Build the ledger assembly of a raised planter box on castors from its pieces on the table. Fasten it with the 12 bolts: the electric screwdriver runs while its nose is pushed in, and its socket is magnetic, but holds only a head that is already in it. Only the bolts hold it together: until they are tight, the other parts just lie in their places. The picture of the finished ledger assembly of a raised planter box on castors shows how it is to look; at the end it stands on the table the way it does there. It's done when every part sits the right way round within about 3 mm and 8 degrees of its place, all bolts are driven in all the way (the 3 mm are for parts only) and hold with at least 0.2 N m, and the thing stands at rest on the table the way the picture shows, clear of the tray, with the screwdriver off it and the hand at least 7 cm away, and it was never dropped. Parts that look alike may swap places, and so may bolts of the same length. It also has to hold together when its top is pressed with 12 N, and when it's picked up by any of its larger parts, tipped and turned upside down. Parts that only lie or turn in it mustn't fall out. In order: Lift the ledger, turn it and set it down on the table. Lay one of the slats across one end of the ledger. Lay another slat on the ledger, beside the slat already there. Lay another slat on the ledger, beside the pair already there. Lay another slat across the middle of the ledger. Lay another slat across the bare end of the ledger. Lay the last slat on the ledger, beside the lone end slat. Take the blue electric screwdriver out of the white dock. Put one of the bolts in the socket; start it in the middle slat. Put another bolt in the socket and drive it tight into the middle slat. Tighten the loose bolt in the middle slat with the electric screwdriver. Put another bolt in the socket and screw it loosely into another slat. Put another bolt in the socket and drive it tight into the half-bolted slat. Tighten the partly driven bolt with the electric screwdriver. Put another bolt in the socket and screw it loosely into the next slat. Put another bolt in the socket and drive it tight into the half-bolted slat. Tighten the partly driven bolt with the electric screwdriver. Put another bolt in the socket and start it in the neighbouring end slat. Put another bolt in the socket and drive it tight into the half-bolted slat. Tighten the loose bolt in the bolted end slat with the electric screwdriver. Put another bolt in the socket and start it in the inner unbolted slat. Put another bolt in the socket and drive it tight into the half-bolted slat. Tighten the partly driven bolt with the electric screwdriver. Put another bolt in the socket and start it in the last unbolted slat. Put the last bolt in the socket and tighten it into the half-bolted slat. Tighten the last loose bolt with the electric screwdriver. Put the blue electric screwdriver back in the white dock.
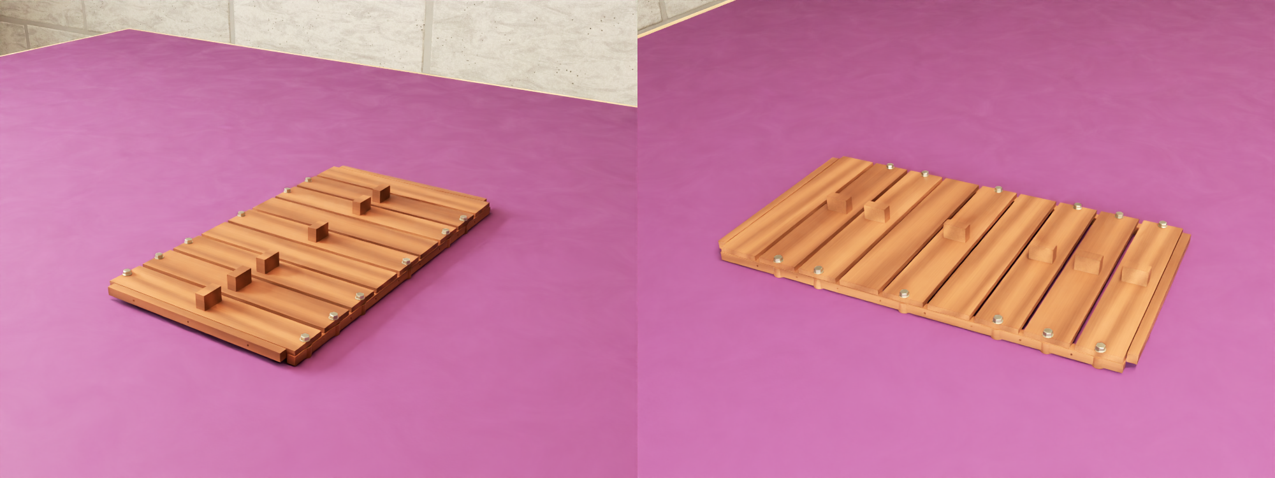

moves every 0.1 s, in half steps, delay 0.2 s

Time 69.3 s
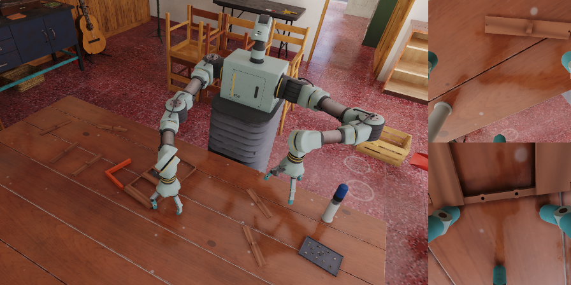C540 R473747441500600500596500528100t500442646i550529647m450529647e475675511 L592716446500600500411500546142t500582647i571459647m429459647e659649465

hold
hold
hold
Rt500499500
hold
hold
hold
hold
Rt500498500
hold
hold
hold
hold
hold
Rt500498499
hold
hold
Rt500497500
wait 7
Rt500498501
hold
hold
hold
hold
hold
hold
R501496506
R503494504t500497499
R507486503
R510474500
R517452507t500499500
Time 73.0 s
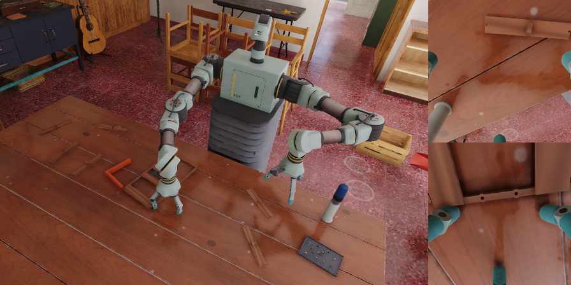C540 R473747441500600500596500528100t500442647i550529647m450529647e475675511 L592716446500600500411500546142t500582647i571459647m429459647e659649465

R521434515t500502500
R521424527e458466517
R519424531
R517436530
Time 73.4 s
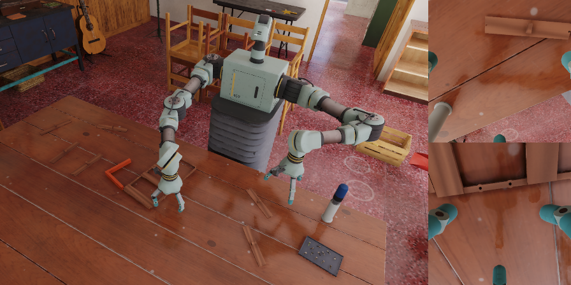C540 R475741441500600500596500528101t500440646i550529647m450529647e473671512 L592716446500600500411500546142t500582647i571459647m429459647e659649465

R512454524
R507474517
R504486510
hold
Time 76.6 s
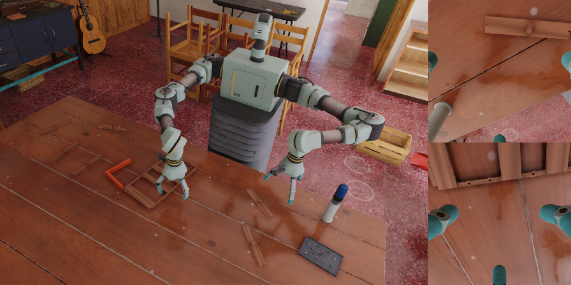C540 R479728446500600500596500528101t500441646i550529647m450529647e465665516 L592716446500600500411500546142t500582647i571459647m429459647e659648465

Rt500482500i516510500m483510500
Rt500488499i511507499m489507499
Rt500492499i505503499
Rt500495498
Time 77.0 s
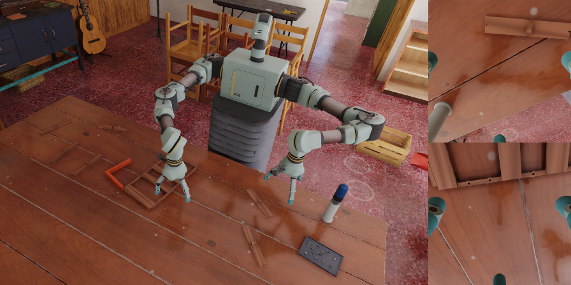C540 R479728446500600500596500528140t500423648i568539648m431540648e465665516 L592716446500600500411500546142t500582647i571459647m429459647e659648465

Rt500498499
hold
hold
hold
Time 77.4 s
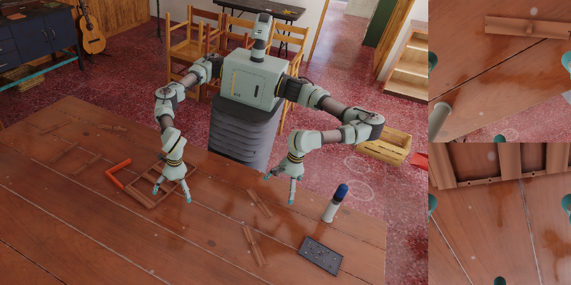C540 R479728446500600500596500528142t500418646i571541647m429541647e465665516 L592716446500600500411500546142t500582647i571459647m429459647e659648465

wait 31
R499496506t500504500i497498499m503498499 L498496502t500497500i497502500m503502500
R496494513t500513500i490494499m510494499 L493498497500492500500t500488500i490506500m510506500
R490492526t500512500 L487502492500482500500t500488500i490506500m510506500
R481490546t500510500i490494500m509494500 L473508482500466500500t500490500i491505500m509505500
R472488565t500506500i489494500m510494500 L459512474500450500500t500494500i490505500m510505500
R462484587t500505500i489493500m511494500 L445516462498432500500t500495500i490505500m510505500
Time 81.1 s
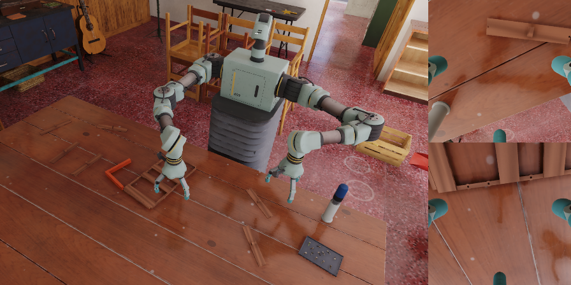C540 R478728448500600500596500528124t500430647i561535646m439535647e463665517 L591716445500600500409500541124t500570647i561465647m439465647e658648465

R456482602t500505500i489494500m510494500 L436520456498420500500t500495500i491506500m509506500
R451480611t500506500i489494500m510494500 L433522450498412500500t500494500i491506500m509506500
R451480611t500507500i489494500m510494500 L431524449500410500500t500493500i490506500m510506500
R451478611t500509500i489494497m510494499 L433524448500408500500t500492500i490506500m510505500
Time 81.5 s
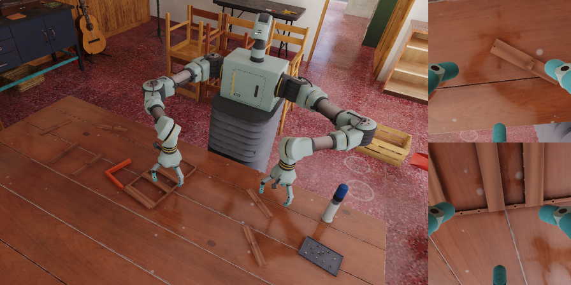C540 R472725463500600499596500528100t500437647i548528646m451528647e450664528 L582720438500600500400500502103t500563647i550471647m450471647e650651460

R451480611t500509500i490494492m510494494 L433524448500410500500t500491500i490506496m510506496
R452480613t500509500i489493487m510494490 L433524448498410500500t500491499i490506491m510506491
R452480613t500509500i490494490m511494488 L433524448498410500500t500492500i489506487m511506487
R454480613t500512494i490494494m510494492 L433524448498410500500t500489496i490506490m510506490
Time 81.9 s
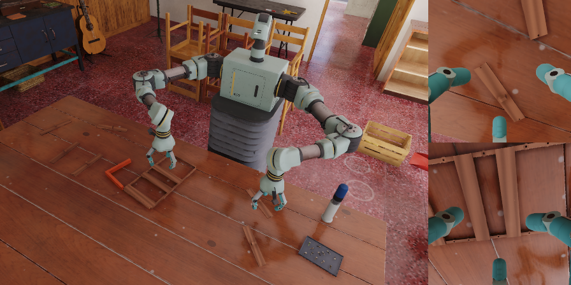C540 R463722482500600499596500528071t500448647i533519641m465520643e436662544 L570724428500600501413501450076t500553647i537479645m463479645e637655454

R454480613t500512490i492495498m510495496 L435524448498410500500t500488491i490505494m510506494
R454482613t500512487i495497499m507496498 L435522448498410500500t500488489i492504498m508505498
R453480611t500511491 L435522448498410498500t500488490
R456482602t500509496i499499500 L440520453498416500500t500491494i497502500
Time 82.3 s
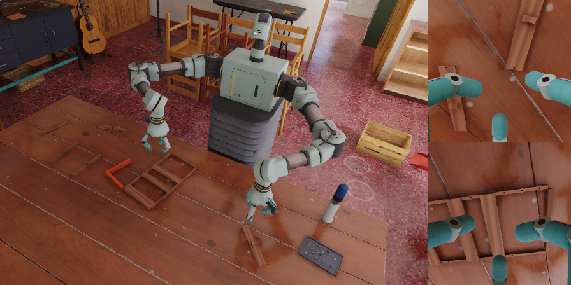C540 R455719501500600499596500528043t500463639i522512633m477513633e427660563 L558729419500600501452501412046t500538640i524486633m476486633e622661451

R462482589t500507499 L446520458498426500500t500493497
R473486569t500505500 L460514468498444500500t500495499
R483488547t500496501i495498498m505497498 L472510478498462500500t500502502i498501499m502501499
R492492528t500502500i499500500m501500500 L486504488498478500500t500501500i493504496m508504496
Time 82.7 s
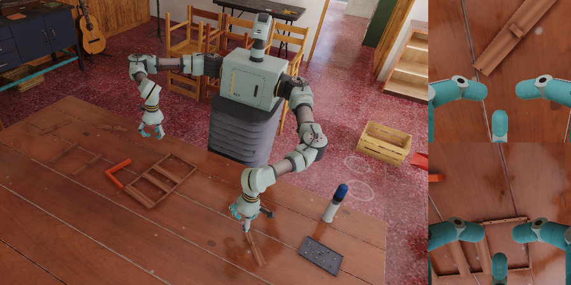C540 R447717518500600499596500528032t500475633i521511633m480512632e423659583 L547733411500600500499500400033t500527632i520488633m480489632e607665451

Rm499500501 Lt500497500i501500500m500499500
Ri502501501m498501501 Li502499501m498499501
Lm496498502
hold
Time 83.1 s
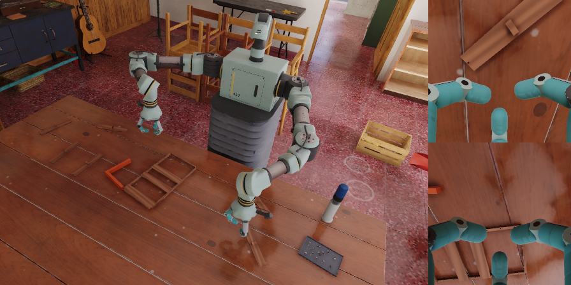C540 R445716523500600500596500528029t500476633i519511632m481511632e423658590 L544734408500600500512500401027t500525633i517490631m483490631e600667452

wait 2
B500497500
B500490499
B500480498
B500469497
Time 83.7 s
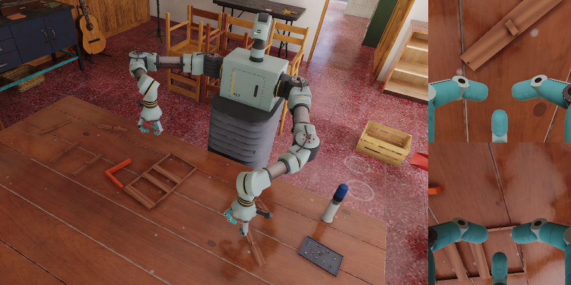C540 R445716523500600500596500528030t500477633i520511633m480511632e422658590 L544735408500600500512500401030t500523633i519489632m480489632e600667452

B501458495
B501449494
B501442494
B500437494
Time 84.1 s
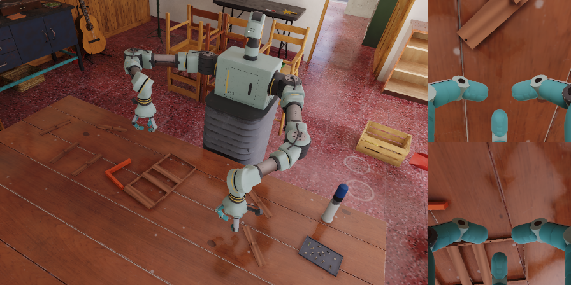C540 R436715528500600500596500527030t500477633i520511633m480511632e413658596 L534735413500600500511500401030t500523633i519489632m480489632e589667456

B500433493
B500430492
B501429492
B501430492
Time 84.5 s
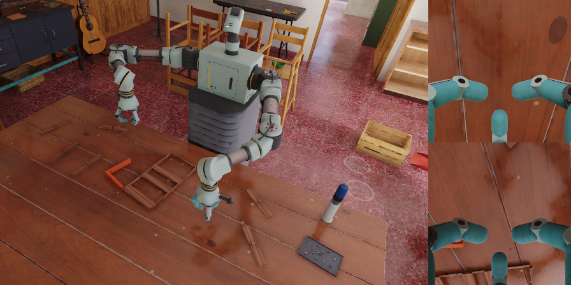C540 R413716542500600500597500526030t500477633i520511633m480511632e391658610 L509735425500600500509500400030t500523633i519489632m480489632e566667467

B501433493
B500438493
B500445494
B500453495
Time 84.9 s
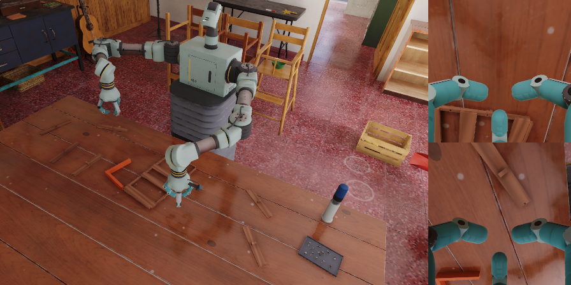C540 R387716558501600500597499523030t500477633i520511633m480511632e368658626 L480734440501600500507500400030t500523633i519489632m480489632e539667480

B501461496
B501471497
B501481498
hold
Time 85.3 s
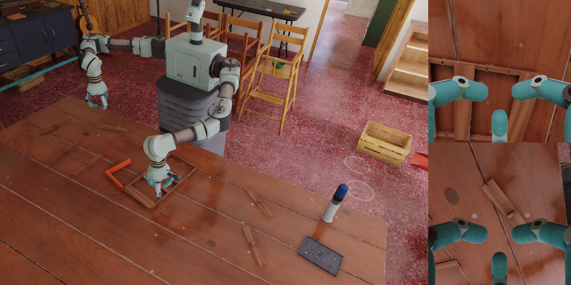C540 R369716570501600500598500522030t500477633i520511633m480511632e351658638 L461734450501600500506500400030t500523633i519489632m480489632e520667489

B500493499
B501486498
B502474497
B503464496
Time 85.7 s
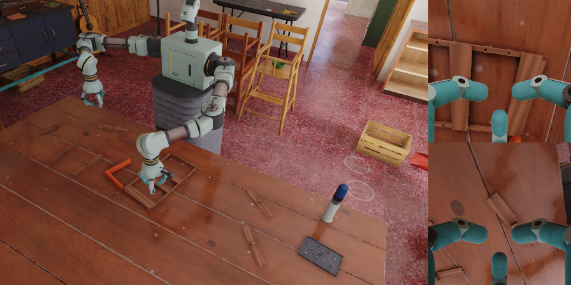C540 R365716573500600500598500522030t500477633i520511633m480511632e346658641 L456735452500600500505500400030t500523633i519489632m480489632e515667492

L487494508 B503454495
B504445494
B505439494
B505435493
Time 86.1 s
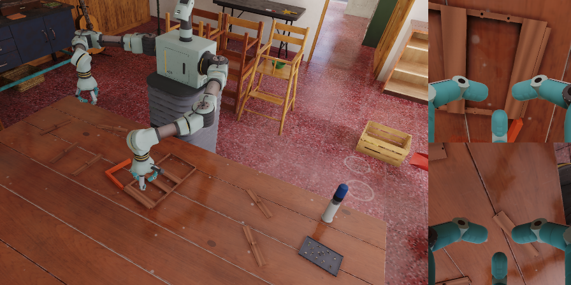C540 R353716580500600500598500521030t500477633i520511633m480511632e335658649 L443735459500600500504500400030t500523633i519489632m480489632e501667498

B505432493
B505430492
B505430492
B505432492
